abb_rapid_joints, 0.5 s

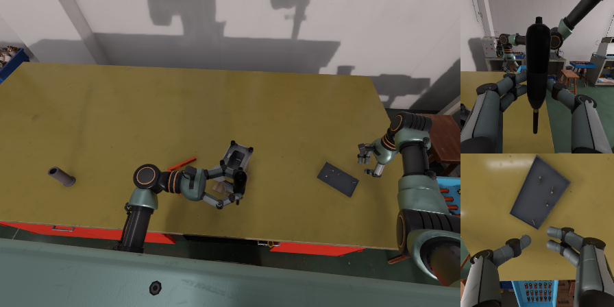R joints 30 27 60 22 -93 -15, 545 -466 118, -1 -1 -100, 100 3 -1, 23, tips 0 -18 137, 12 22 140, -12 22 140. L joints -14 1 112 90 -90 6, 340 8 290, 0 -100 -2, -100 0 -3, 26, tips 0 21 146, 12 -22 146, -12 -22 146. Torso joints 811. Base. Camera 123 6 799, 54 5 -84, 10 -100 0
T_ROB_R: MoveAbsJ [29.9,26.5,60.3,21.6,-93.3,-14.7], vmax, fine, tool0;
T_ROB_R: g_MoveTo 23.3;
T_ROB_R: Set_thumb [0.0,-18.0,136.8];
T_ROB_R: Set_index [11.5,22.4,140.4];
T_ROB_R: Set_middle [-11.5,22.2,139.7];
T_ROB_L: MoveAbsJ [-14.1,1.3,112.1,89.9,-89.6,6.3], vmax, fine, tool0;
T_ROB_L: g_MoveTo 26.3;
T_ROB_L: Set_thumb [0.0,21.3,145.5];
T_ROB_L: Set_index [11.5,-22.3,146.2];
T_ROB_L: Set_middle [-11.5,-21.8,145.9];
Set_torso [811.1];
Set_base [0.0,0.0,0.0];

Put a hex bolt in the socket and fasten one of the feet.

T_ROB_R: MoveAbsJ [24.0,21.6,62.8,19.0,-88.5,36.4], vmax, fine, tool0;
T_ROB_R: g_MoveTo 24.3;
T_ROB_R: Set_thumb [0.0,-18.7,135.3];
T_ROB_R: Set_index [11.5,22.4,139.4];
T_ROB_R: Set_middle [-11.5,22.2,138.2];
T_ROB_L: MoveAbsJ [-14.1,1.3,112.2,90.0,-89.6,6.4], vmax, fine, tool0;
T_ROB_L: g_MoveTo 11.3;
T_ROB_L: Set_thumb [0.0,-2.1,136.3];
T_ROB_L: Set_index [11.5,-3.0,139.1];
T_ROB_L: Set_middle [-11.5,-2.4,138.3];
Set_base [0.0,0.2,0.0];
